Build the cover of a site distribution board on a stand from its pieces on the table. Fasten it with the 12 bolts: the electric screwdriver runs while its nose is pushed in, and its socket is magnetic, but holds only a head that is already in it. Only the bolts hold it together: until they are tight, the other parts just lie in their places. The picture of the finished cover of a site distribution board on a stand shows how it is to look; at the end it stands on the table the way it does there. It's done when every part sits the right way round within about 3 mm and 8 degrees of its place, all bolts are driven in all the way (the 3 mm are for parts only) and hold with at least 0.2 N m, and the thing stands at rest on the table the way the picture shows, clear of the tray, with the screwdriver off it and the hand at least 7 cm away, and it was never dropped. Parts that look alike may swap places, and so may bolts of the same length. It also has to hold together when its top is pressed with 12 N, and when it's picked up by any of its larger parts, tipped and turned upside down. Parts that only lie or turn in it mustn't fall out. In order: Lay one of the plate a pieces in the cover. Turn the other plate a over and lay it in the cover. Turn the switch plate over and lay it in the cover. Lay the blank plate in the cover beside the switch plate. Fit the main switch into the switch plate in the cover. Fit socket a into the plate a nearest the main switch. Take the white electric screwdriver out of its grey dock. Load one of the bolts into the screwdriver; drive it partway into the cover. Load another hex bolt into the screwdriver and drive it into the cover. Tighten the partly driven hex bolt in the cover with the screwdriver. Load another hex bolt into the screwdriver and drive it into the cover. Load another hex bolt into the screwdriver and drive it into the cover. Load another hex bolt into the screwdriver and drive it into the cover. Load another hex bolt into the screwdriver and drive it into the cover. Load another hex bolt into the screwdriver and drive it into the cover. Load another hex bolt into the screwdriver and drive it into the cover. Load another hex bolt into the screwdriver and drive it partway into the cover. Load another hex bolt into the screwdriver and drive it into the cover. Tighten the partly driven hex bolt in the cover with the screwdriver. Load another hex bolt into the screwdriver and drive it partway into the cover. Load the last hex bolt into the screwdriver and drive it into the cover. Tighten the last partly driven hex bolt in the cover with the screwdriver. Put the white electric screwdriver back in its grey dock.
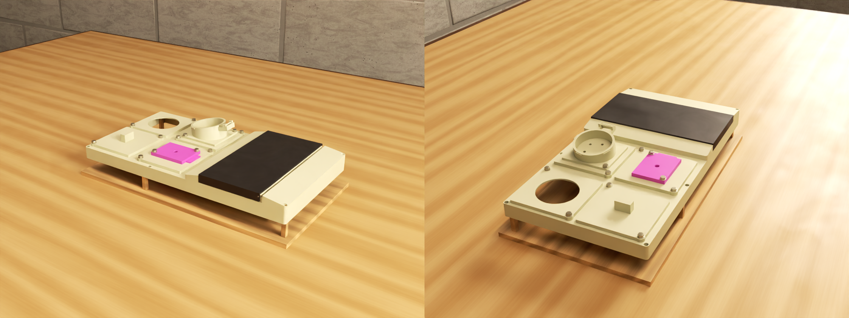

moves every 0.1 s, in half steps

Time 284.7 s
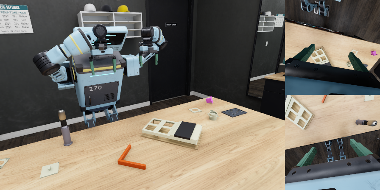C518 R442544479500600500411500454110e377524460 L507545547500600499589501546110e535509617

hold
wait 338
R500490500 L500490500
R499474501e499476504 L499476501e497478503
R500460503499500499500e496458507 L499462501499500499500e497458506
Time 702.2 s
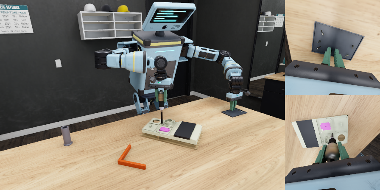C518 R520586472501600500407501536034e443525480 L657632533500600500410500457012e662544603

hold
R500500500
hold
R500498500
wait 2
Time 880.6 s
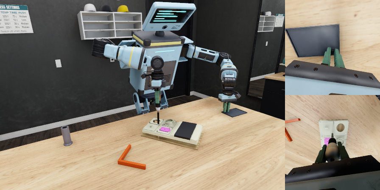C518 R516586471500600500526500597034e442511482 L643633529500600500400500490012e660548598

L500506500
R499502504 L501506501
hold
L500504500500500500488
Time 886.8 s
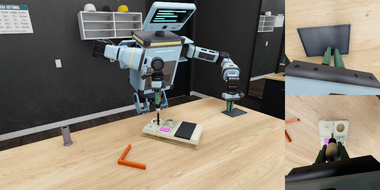C518 R516588471500600500526500597034e442511482 L650633531500600500401500488012e661547601

R501500499 L500500500500480500500
L499504501
R500500503 L499504499
R499500501 L499506499
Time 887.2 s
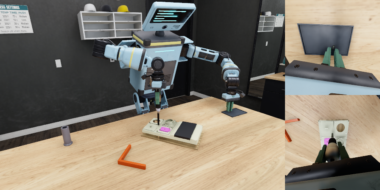C518 R516588471500600500526500597034e443511482 L650633531500600500402500479012e661547601

L500506500
L500506500
L500506500
R500500500 L500506500
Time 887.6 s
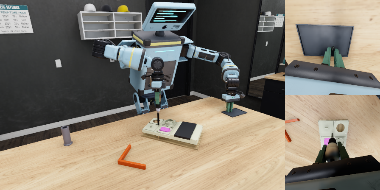C518 R516588471500600500526500597034e442511482 L650634531500600500402500479012e661547601

R501500501 L501506499
hold
hold
hold
L500504500500500500488
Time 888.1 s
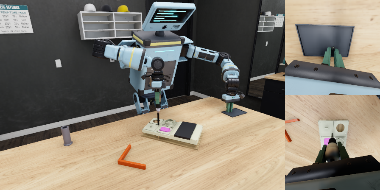C518 R516588471500600500526500597034e443511482 L650635531500600500402500479012e661548601

hold
R499500499
hold
hold
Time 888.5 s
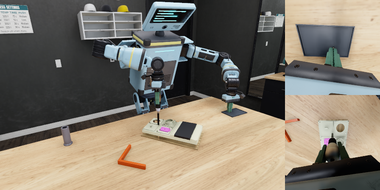C518 R516588471500600500526500597034e442511482 L650635531500600500402500479001e661548600

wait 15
L500504500
hold
hold
hold
hold
hold
hold
hold
hold
hold
hold
hold
hold
R501500499 L497490497497500500500
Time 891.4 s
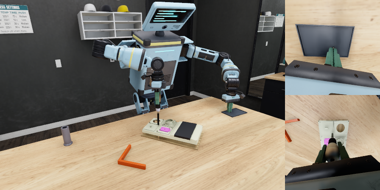C518 R516588471500600500526500597034e442511482 L650635531500600500402500479001e661548600

R501504499 L493470493494502500500
R499506499 L477458484487506502500
R499510499 L457464473476512505500
R499512499 L445470465469514507500
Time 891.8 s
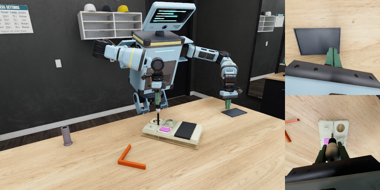C518 R516588471500600501526499597034e443512482 L643627527497599487401496486001e662546604

L441476464466516507500
L439478463463516507500
R500508500 L439480463463516507500
L439478463466516507500e500504508
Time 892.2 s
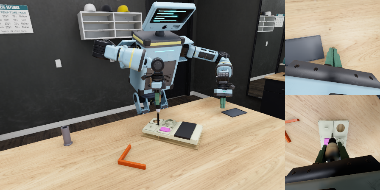C518 R516589471500600501526499597034e443512481 L630622519490592463401489500001e662547608

R500508500 L439474463466516507500
L439472463465516508500
R499508501 L438476464465516508500
L439476465463516507500
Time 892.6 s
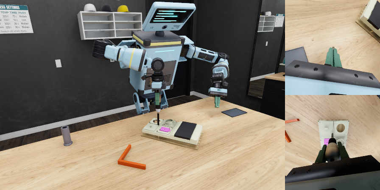C518 R516589471500600500526500597034e443512481 L617616511479579442402485515001e662549609

L439474465465516505500
R500508500 L438474467466514507500e491524497
L437474468466516507500
R500510500 L438474470463516507500
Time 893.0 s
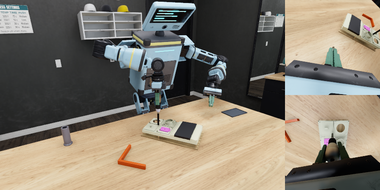C518 R516589471499600500526500597034e443512481 L603611504468561427406487530001e660555608

L439478468465516508500
R500504500 L442478468466516507500e472562501
R500498500 L442476468465516505500
R500498500 L442474471465514505500e460566501
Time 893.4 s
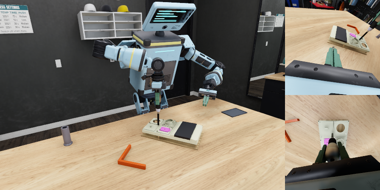C518 R516588471499600500526500597034e443512481 L591606498457539419411492544001e654567608

L441470472463514507500
L445474476468514508500e466548490
L451478479472512507500
L467484486480508504500
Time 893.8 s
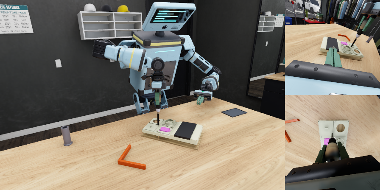C518 R516588471499600500526500597034e443512481 L579600493447518417415499553001e647577606

L487490493
hold
hold
hold
L501500499
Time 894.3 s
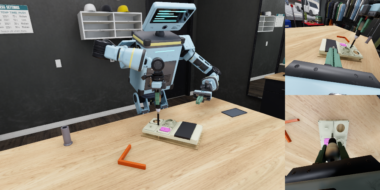C518 R516588471500600500526500597034e443512481 L579599493447516417416500554001e646578605

hold
L500500500
hold
hold
hold
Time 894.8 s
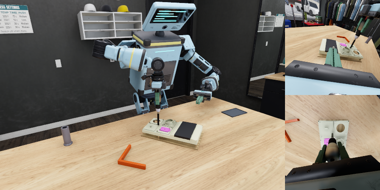C518 R516588471500600500526500597034e443512481 L579599493447516417416500554001e646578605

hold
hold
hold
hold
R504500501497500503500
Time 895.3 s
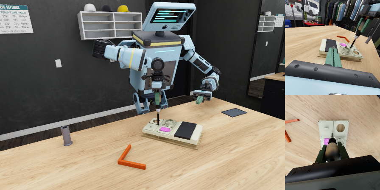C518 R516588471500600500526500597034e443512481 L579599493447516417416500554001e646578605

R514500505496500510500
R524502506494500519500
R530504509492500523500
R530506512491500524500
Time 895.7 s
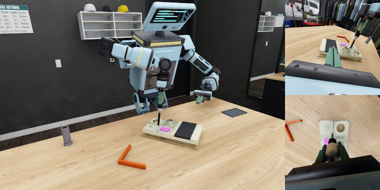C518 R520589473487599496525507596034e454510479 L579599493447516417416500554001e646578605

R529508513489500523500
R529510513491500524500
R530512512491500524500
R530514509492500526500
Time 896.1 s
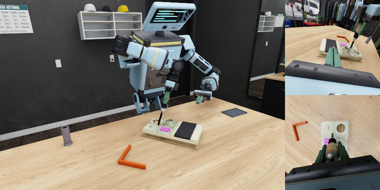C518 R527590475468594489523519595034e473509477 L579599493447516417416500554001e646578605

R527516509492500523500
R524516509492500523500
R523514511492500520500
R519510509495500517500
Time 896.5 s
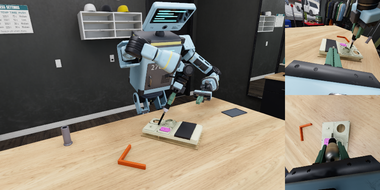C518 R532593477452586483518529594034e490511479 L579599493447516417416500554001e646578605

R513502507496500510500
R509490505499500504500
R507472504
R516456507501500496500e500470506
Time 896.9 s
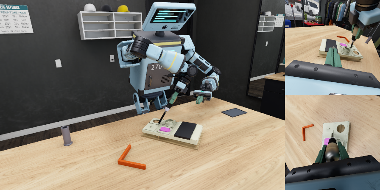C518 R535591478448583482517531593034e495511481 L579599493447516417416500554001e646578605

R534444513505500488500
R556438519506500481500
R572438523508500477500
R580442525509500473500
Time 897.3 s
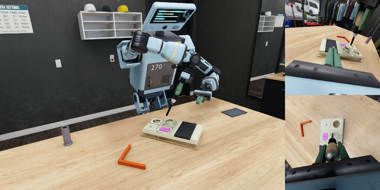C518 R546579482459590485520525595034e496504482 L579599493447516417416500554001e646578605

R583442525510500471500
R583440525512500470500 L500500500
R586438528510500469500
R583442531510500469500e516482512
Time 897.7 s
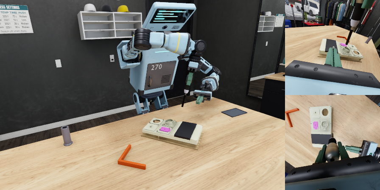C518 R564566488480598493525512596034e499501484 L579599493447516417416500554001e646578605

R579450530510500471500
R569462526509500473500
R543486515506500481500
R520504508504500490500
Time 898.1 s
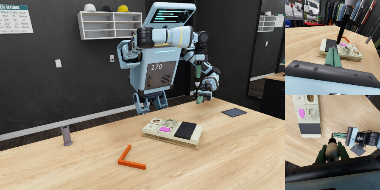C518 R578558493498600499526501597034e502500486 L579599493447516417416500554001e646578605

R509506503
hold
hold
hold
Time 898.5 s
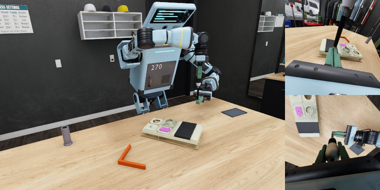C518 R579559493500600500526500597034e502501486 L579599493447516417416500554001e646578605

hold
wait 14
L500498500
L499496504
L497494506
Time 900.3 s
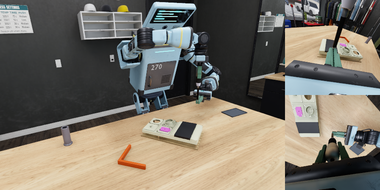C518 R579559493500600500526500597034e502501486 L579599493447516417416500554001e646578605

L497496506
L497498503
hold
L499498499
hold
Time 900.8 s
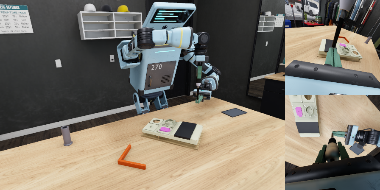C518 R579559493500600500526500597034e502501486 L578598493447516417416500554001e646578605

R500498500500496500500 L500498500e496502502
R500500500500484500500 L501498499
R501500501500468500500 L500496497
R501500501500450500500
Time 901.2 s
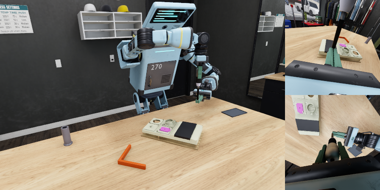C518 R579560493500600500514500599034e502501486 L578598493447516417416500554001e645578605

R500496503500436500500 L499498501
R499498501501430499500 L499498501
R499498501501428499500
R500498500501428499500
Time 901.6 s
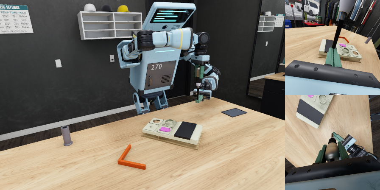C518 R579559494500600500464500593034e502504485 L578597493447516417416500554001e645579606

R501498501500428500500
R501500501501430499500e499504499
R500500503501430499500 L500500503
R499498501501428499500 L499498501
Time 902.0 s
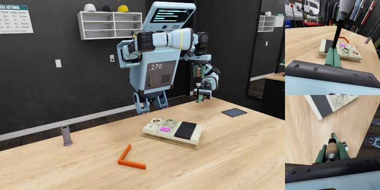C518 R579559494500600500422500563034e502505485 L579597493447516417416500554001e645578606

R499500501500434500500
R500498500500462500500
R500498500500488500500
hold
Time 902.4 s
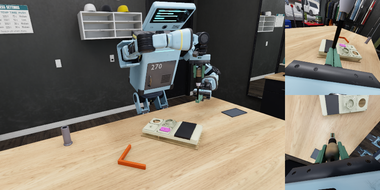C518 R579559494500600500407500536034e502506484 L578597493447516417416500554001e645578606

hold
hold
hold
hold
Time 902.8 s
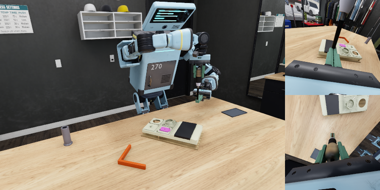C518 R579559494500600500407500536034e502506484 L578597493447516417416500554001e645578606

hold
hold
hold
hold
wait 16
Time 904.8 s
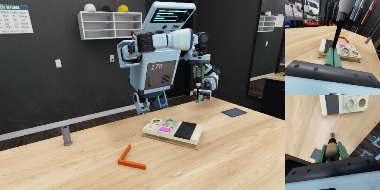C518 R579559494500600500407500536034e502506484 L578597493447516417416500554001e645578606

L500500500500500500515
L500500500500500500507
hold
L509500511501500499500
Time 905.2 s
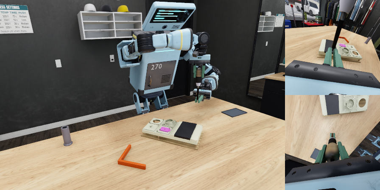C518 R579559494500600500407500536034e502506484 L578597493447516417416500554007e645578606

L522498529503500497500
R493494499 L537496540512500492500
R481486494 L547490544522500485500
R458488483 L551488539528500482500
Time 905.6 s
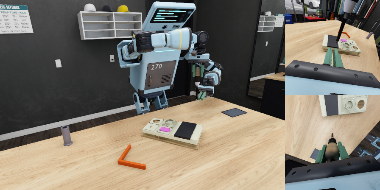C518 R576558493500600500407500536034e500506484 L587596502449530419416500554007e652570611

R435502475 L551488534532502480500
R418514470 L549488529533502479500
R413518471 L549486529533500479500
R411520469e410508482 L549486532533500479500
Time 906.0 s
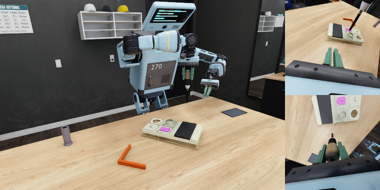C518 R559561487500600500407500536034e484508479 L598593508455555430416500554007e661553613

R411522466 L549484535532500480500
R408526466 L551486536532502480500
R408522469 L552480535533502479500
R407526471 L554484536533500479500
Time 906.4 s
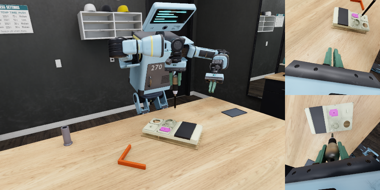C518 R539567480500600500407500536034e464511477 L609590516465576446416500554007e664543614

R410524471e410514512 L554484536532500478500
R411522472 L554484536533500479500
R411522472 L554482533533500479500
R408528472 L552486535533500479500
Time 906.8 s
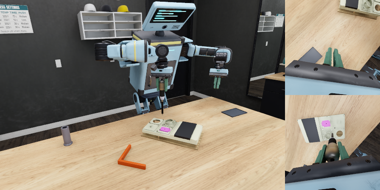C518 R519572474500600500407500536034e445515480 L620586524478591466416500554007e665536613

R406522472 L554480536532500478500
R406518472 L555480538530500479500
R411516469 L557482539532500480500
R424522470e442510533 L554482536532500480500
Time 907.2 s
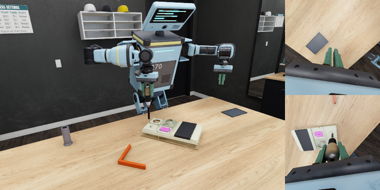C518 R500577467500600500407500536034e427520488 L632582533492599488416500554007e665532611

R443530477 L545482528528500482500e501480479
R466534487 L530486517519500488500
R488534495 L514492508508500494500
R500528500
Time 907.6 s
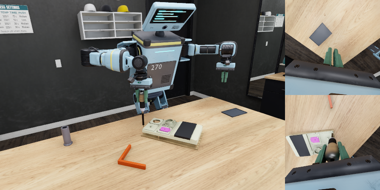C518 R493584465500600500407500536034e421522492 L637579536499600499416500554007e665529609

R503512500
R500504500
R500504500 L499500499
hold
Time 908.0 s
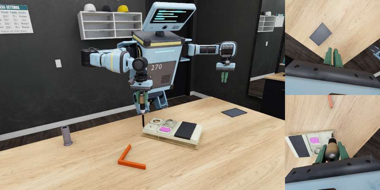C518 R494586464500600500407500536034e422523491 L637580536499600499416500554007e665529608

R500500500
R500500500
hold
hold
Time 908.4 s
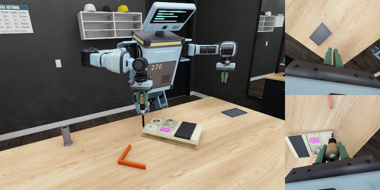C518 R493586464500600500407500536034e422523491 L637580536499600499416500554007e665529608

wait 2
R499498501
hold
R499500499
R501500499
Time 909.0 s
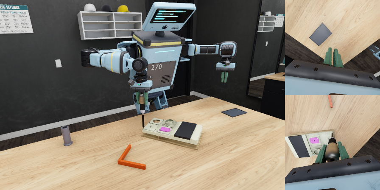C518 R493587464500600500407500536034e421523491 L637580536499600499416500554007e665529608

hold
hold
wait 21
R500500500
R500502500
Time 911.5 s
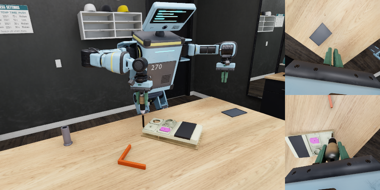C518 R493587464500600500407500536034e422523491 L637580536499600499416500554007e665529608

R499502501
hold
R500500500
hold
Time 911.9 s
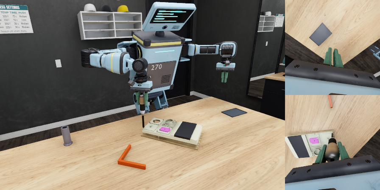C518 R493587464500600500407500536034e422523491 L637580536499600499416500554007e665529608

R501500499
R501502499
hold
R501500501
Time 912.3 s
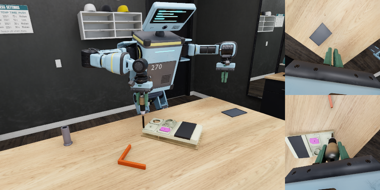C518 R494588464500600500407500536034e422523491 L637580536499600499416500554007e665529608

hold
hold
hold
R499500499
